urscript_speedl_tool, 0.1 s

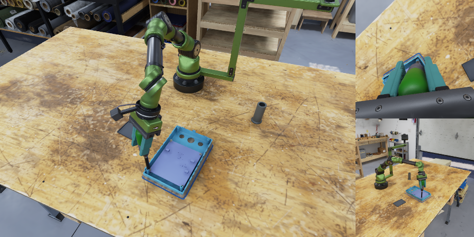R -124 534 402, -26 94 -21, -63 0 78, 37. Camera 1481, -1 72 70, 100 2 0

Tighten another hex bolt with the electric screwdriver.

speedl(in_tool([0.000, 0.001, -0.016, 0.00, 0.00, 0.00]), a=5)
rq_move(180)
